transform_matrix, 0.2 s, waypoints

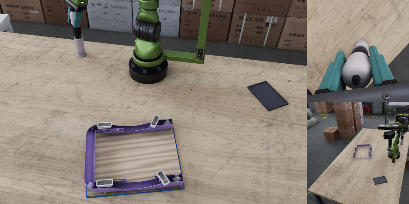R -57 -333 176, 23 -19 -95, -65 -76 0, 38. Camera 1114 230 961, -69 -13 -71, -18 98 0
matrix: 0.723 -0.652 0.229 -0.057 -0.623 -0.758 -0.193 -0.333 0.299 -0.003 -0.954 0.176; gripper: 0.038

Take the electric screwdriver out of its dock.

matrix: 0.724 -0.651 0.228 -0.058 -0.622 -0.759 -0.192 -0.334 0.298 -0.002 -0.955 0.209; gripper: 0.000
